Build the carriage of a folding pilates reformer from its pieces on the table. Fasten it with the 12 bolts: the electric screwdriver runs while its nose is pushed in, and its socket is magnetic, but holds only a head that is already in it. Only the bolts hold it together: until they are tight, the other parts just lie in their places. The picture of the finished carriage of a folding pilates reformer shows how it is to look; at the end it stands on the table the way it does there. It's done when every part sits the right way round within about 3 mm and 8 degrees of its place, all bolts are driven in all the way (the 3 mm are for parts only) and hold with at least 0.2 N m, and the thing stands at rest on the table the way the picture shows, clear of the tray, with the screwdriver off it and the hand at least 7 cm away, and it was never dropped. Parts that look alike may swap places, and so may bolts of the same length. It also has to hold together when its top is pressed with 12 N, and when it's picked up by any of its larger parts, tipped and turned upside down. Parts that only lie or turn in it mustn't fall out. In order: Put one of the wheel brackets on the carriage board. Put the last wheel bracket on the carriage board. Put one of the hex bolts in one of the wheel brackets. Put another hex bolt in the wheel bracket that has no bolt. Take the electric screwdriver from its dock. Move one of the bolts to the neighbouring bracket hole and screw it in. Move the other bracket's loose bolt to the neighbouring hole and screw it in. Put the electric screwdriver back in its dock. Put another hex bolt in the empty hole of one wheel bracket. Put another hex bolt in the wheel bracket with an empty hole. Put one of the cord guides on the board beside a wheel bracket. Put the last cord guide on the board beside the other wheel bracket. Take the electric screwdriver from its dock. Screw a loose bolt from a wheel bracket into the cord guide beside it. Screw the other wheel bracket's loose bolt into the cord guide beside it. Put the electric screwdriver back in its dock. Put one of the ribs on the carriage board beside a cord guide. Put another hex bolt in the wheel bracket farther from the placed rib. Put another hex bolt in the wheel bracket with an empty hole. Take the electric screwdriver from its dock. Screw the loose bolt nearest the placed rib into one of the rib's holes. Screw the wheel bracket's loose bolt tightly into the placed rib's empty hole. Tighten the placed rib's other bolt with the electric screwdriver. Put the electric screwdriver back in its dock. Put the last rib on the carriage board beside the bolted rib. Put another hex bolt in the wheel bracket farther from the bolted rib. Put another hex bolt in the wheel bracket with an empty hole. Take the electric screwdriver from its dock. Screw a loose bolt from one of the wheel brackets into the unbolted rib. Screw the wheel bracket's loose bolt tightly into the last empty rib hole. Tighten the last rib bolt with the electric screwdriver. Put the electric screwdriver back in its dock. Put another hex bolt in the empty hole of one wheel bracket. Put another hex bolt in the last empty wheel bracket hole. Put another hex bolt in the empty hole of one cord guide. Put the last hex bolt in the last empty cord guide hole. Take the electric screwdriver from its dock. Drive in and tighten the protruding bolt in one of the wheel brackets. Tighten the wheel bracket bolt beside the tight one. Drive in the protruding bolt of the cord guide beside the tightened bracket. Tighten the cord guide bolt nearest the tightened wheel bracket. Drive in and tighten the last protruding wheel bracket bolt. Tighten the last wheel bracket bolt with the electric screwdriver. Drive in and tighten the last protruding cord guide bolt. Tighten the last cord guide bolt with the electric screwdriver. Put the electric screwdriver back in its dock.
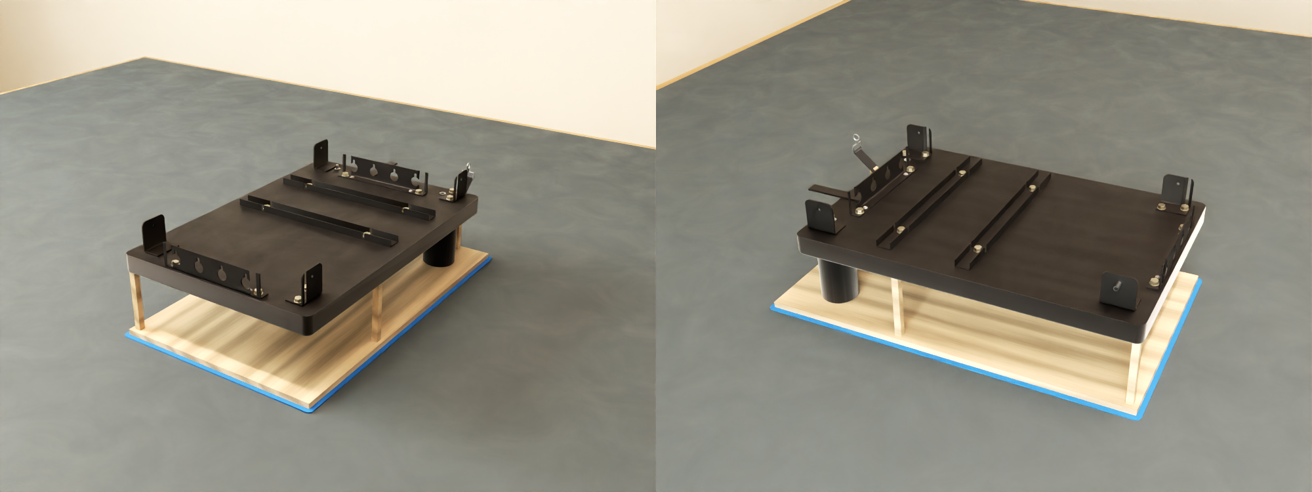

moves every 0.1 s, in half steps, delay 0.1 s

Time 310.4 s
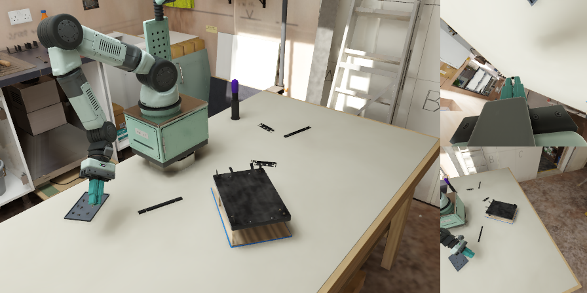C530 R404679480500565424558562553006e393559531

R605478456525438558500
R607480469524434555500
R609480479526432552500
R610478484524428551500
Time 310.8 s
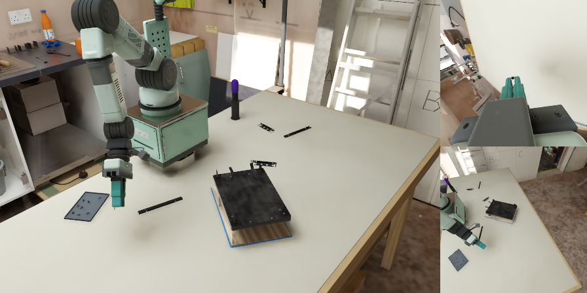C530 R429674472503579439493561579006e424548526

R610480493523426548500
R609484502522424542500
R610484510521422540500
R610486517520420537500
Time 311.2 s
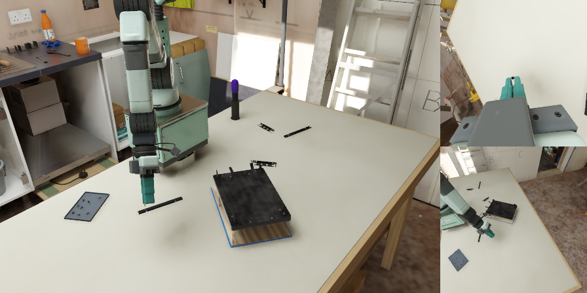C530 R449671471505588452441541570006e447543531

R611486524521416532500
R609488530520414530500
R607488538517414526500
R608492548518414522500
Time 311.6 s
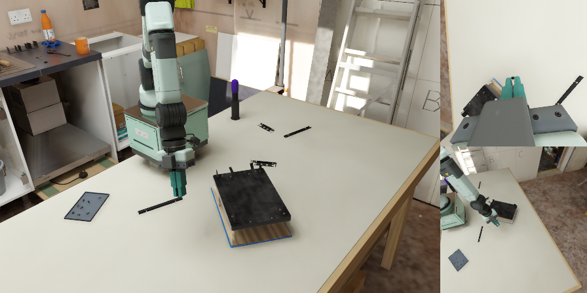C530 R472668477507595468404515524006e456542535

R605492555518414517500e492502493
R599494561515416513500
R593494567513420510500
R590498577512422507500
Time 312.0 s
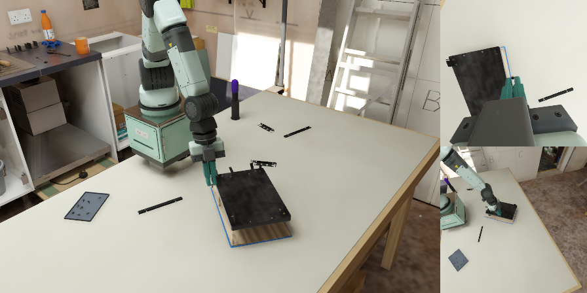C530 R493666489509598484406503465006e457542534

R587500582509424505500
R579504587508426502500e515512490
R574510593506430501500
R561518595502438501500
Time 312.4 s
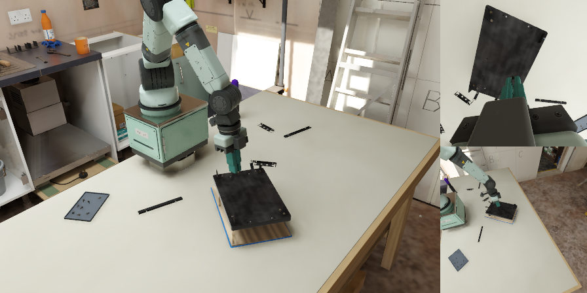C530 R512667509511599497444503417006e460544533

R548528594497446501500
R537538585497454501500
R522544566497464501500
R514544545498472499500
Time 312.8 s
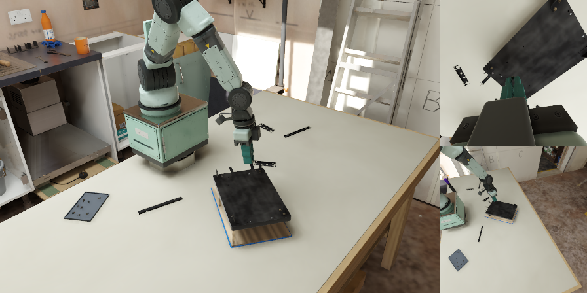C530 R520673525511599498472501404006e471546536

R507542525498482499500
R501530510498492499500
hold
hold
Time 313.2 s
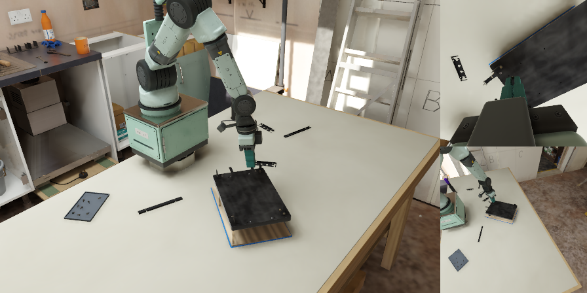C530 R521681530511599498483500401006e478549537

R500500500
hold
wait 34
R501500505
R503502518
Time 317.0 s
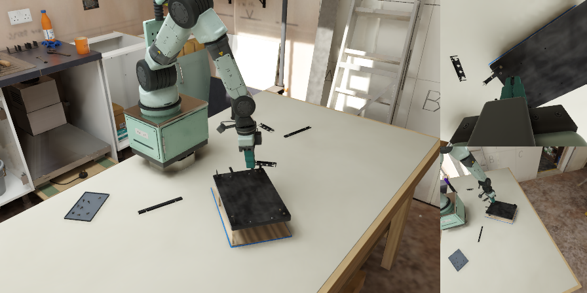C530 R521681531511599498483500401006e478549537

R507504532
R508504539
R508512539
R508526530
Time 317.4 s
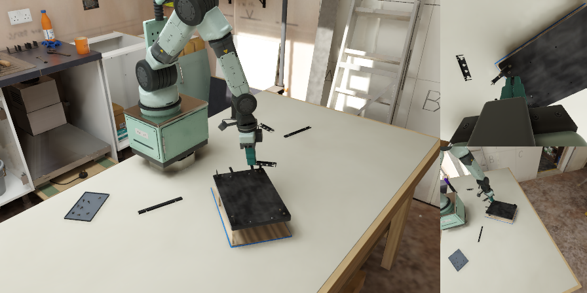C530 R522682538511599498483500401006e483548543

R507532516
R505528503
R504520500
R503512499
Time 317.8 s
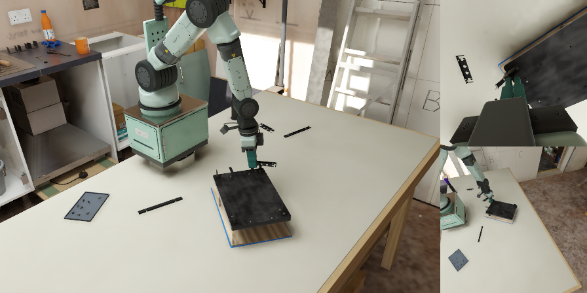C530 R523688540511599499483501401006e490552544

R500506500
R500504500
R500504500
R500504500
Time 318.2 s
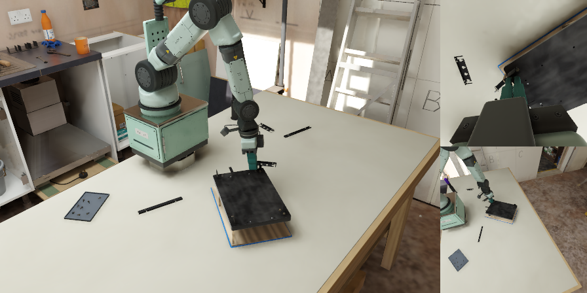C530 R524689540511599498483500401006e491553545

hold
hold
hold
hold
